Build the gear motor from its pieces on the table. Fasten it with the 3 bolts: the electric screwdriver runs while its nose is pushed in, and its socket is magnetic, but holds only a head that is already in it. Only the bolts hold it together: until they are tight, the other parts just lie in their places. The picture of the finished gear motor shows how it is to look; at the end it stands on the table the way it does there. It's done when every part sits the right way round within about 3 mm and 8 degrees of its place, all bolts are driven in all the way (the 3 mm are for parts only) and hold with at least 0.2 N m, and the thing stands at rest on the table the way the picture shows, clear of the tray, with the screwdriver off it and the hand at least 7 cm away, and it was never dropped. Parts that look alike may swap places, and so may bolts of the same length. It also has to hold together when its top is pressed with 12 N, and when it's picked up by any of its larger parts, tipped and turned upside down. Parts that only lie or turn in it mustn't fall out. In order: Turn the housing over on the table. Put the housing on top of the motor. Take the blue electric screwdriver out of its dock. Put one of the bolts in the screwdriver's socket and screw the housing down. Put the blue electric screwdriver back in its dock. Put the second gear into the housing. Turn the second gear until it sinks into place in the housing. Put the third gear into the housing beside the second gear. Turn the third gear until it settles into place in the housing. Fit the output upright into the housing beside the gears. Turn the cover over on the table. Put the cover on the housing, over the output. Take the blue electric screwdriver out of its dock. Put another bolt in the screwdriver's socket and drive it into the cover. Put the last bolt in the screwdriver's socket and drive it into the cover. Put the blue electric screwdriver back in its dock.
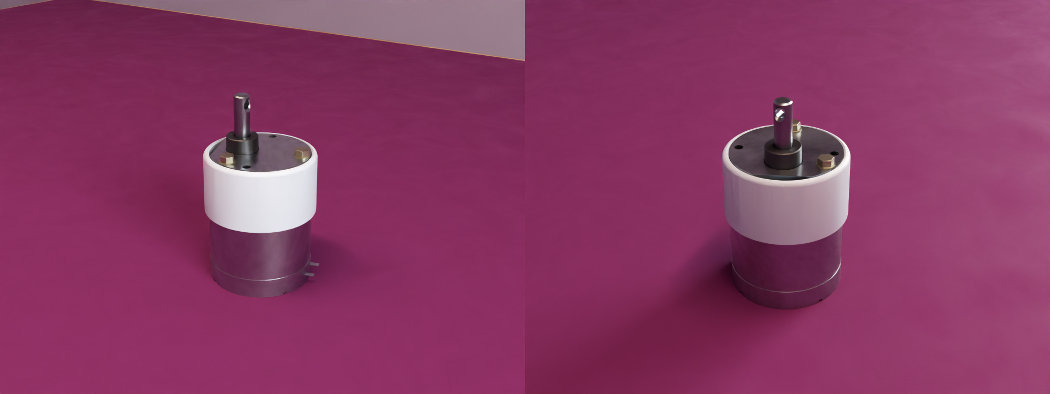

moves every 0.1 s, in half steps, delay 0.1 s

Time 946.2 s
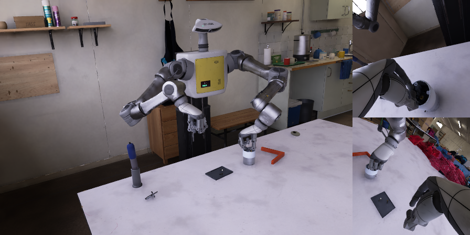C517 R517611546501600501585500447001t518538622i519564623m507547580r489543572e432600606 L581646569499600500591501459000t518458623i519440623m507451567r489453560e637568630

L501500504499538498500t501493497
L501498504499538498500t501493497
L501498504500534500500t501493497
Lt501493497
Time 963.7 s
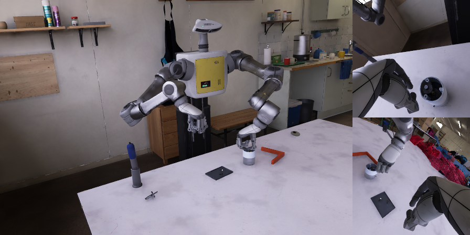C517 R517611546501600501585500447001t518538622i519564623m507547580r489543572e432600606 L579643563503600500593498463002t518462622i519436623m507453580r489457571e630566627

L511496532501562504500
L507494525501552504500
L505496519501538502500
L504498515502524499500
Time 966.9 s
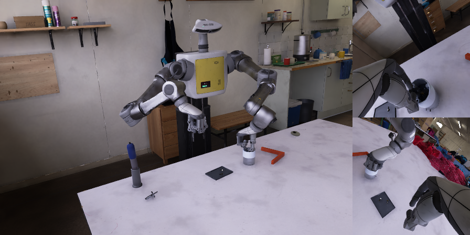C517 R517611546501600501585500447001t518538622i519564623m507547580r489543572e432600606 L581647569499600501564501423002t518462622i519436623m507453580r489457571e620569625

hold
Lt500496499i500503499m499500499r500500499
L501498504499500498500t501494498i501505498m500500496r500500497
Lt500493497i501507497
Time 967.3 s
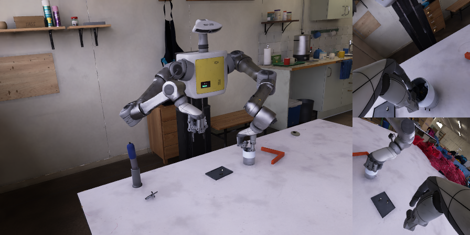C517 R517611546501600501585500447001t518538622i519564623m507547580r489543572e432600606 L581648569499600501564501424000t518460622i519437623m507453579r489457571e620570625

Lt500496499i501504499m500500497r500500497
L501498504i500502500m500500497r500500497
Lm500500497r500500497
Lt500496499i500503499m500500497r500499497
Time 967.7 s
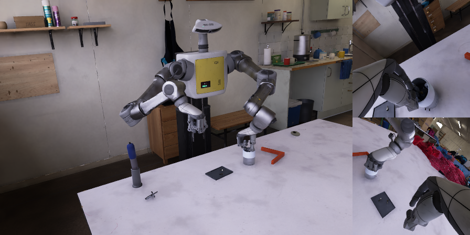C517 R517611546501600501585500447001t518538622i519564623m507547580r489543572e432600606 L581647569500600500564500424000t518459622i519439623m507453575r489457567e620570625

Lt500496499
Lt500496499r500499499
Lt500496499
Lt500496499
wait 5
L501498504
L501496504
hold
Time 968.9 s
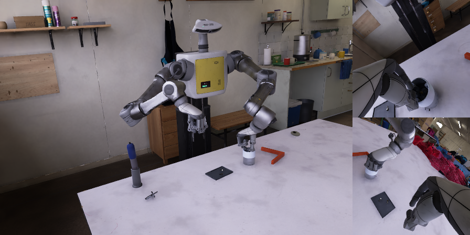C517 R517611546501600501585500447001t518538622i519564623m507547580r489543572e432600606 L581647569500600500564500424000t518459622i519439623m507453572r489456564e620570625

L501494504t500495498
Li501505498r500499499
L499492506t500494498i501506498m500499498
Lt500493497r500499498
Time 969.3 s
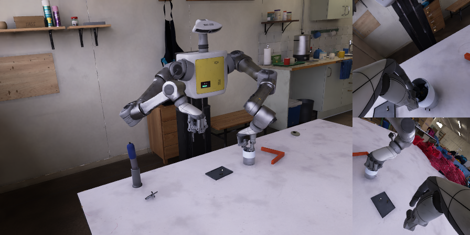C517 R517611546501600501585500447001t518538622i519564623m507547580r489543572e432600606 L581647569500600500564500424000t518458622i519439623m507453572r489455564e620569625

L501494504i501507497m500499497r500499498
L501494504t501492497r500499498
L501494504500494500500t501492497m500500498r500499498
L501496504500480500500t501492497
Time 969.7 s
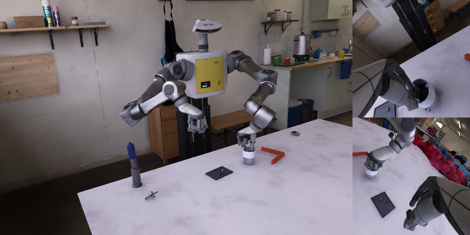C517 R517611546501600501585500447001t518538622i519564623m507547580r489543572e432600606 L581646569500600500564500424000t518458622i519440623m507452569r489454562e621569625

L503498503500468500500t501492497
L503498503498462501500t501492497
L501498502498460501500t501492497e538496513
L501498502498460501500t501492497
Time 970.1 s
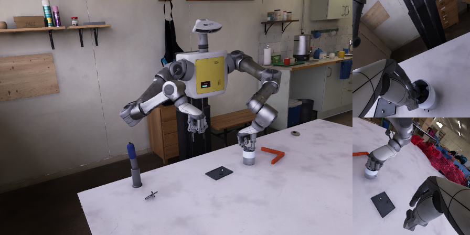C517 R517611546501600501585500447001t518538622i519564623m507547580r489543572e432600606 L581646569500600500578500437000t518458622i519440624m507452568r489453560e628569627

L501498502500462500500t501492497
L503498503500462503500t501493497
L503498503500460503500t501492497
L501498504498460501500t501492497e539492517
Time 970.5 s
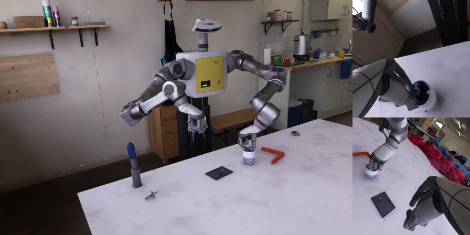C517 R517611546501600501585500447001t518538622i519564623m507547580r489543572e432600606 L581646569500600500592500461000t518458622i519440624m507452568r489453560e637568630

L501498504498462501500t501492497
L501498504498462501500t501492497
L501498504500460500500t501492497
L501498504500460500500t500492497e527480511
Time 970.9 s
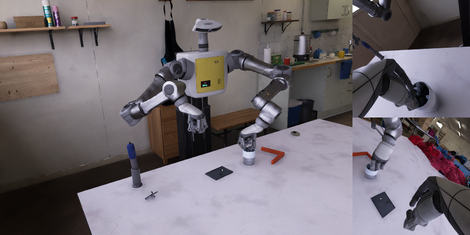C517 R517611546501600501585500447001t518538622i519564623m507547580r489543572e432600606 L581646569500600500599500489000t518458622i519440624m507452568r489453560e645566634

L501498504498462501500t501492497
L501498504498462501500t500492497
L501498504498462501500t501492497
L501498504500462500500t501492497
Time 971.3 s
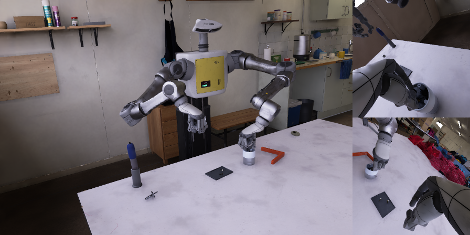C517 R517611546501600501585500447001t518538622i519564623m507547580r489543572e432600606 L581646570500600500599500517000t518458622i519440624m507452568r489453560e651561636

L501498504499462498500t501492497e502452496
L501500504499466498500t501492496
L501498504497470500500t501492496
L503498503498472501500t500492497e485456491
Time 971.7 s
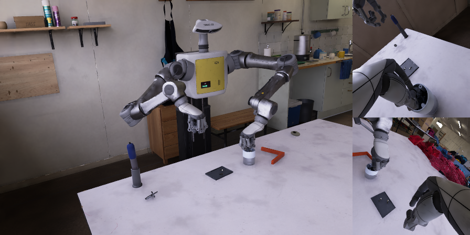C517 R517612546501600501585500447001t518538622i519564623m507547580r489543572e432601606 L581646570500600500591500542000t518458622i519440624m507452568r489453560e652551636

Re504496499 L501498504500474500500t500492497
L501498504500476500500t500492497
L499498506500474500500t500492497
L502504509498468501500t500492497
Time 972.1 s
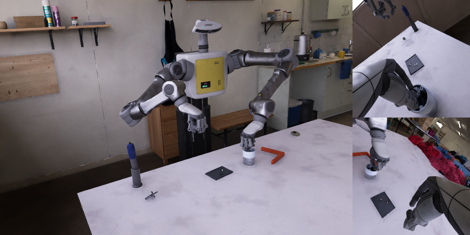C517 R516611546501600501585500447001t518538622i519564623m507547580r489543572e432600606 L581645570500600500581500559000t518458622i519440624m507452568r489453560e652545636

L502502506498464501500t500492497i501508496
L501502504499460498500t500493497
L501502504499460498500t500493497
L501500504500460500500t500493497
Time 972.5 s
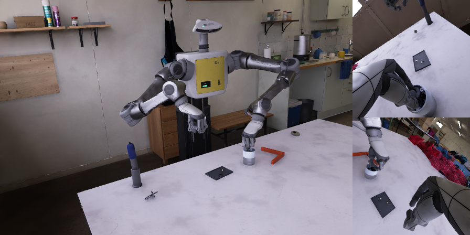C517 R517611546501600501585500447001t518538622i519564623m507547580r489543572e432600606 L581646570500600500564500577000t518458622i519439624m507452568r489453560e659560642

L501500504498462501500t500493497
L500500503500462500500t500493497
L500502503499460498500t500493497
L499500506499460498500t500493497
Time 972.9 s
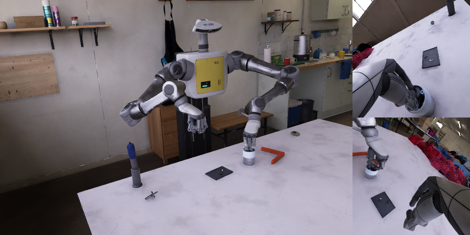C517 R517611546501600501585500447001t518538622i519564623m507547580r489543572e432600606 L581646570499600499540501591000t518458622i519439624m507452568r489453560e660571646

L499500506499460498500t500493497
L499500506502460499500t500493497e479524493
L499502506502462499500t500493497
L499502506502462499500t500493497
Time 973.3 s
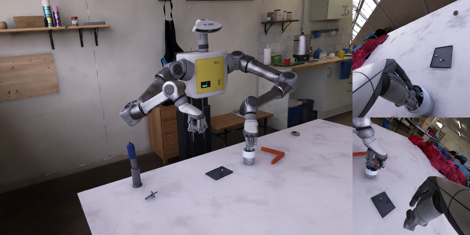C517 R517611546501600501585500447001t518538622i519564623m507547580r489543572e432600606 L581646570500600499513501599000t518458622i519440624m507452568r489453560e657578646

L499502506500460497500t500493497
L499500506500460497500t500493497
L498500504499462498500t500493497e469518487
L498500504500462500500t500493497
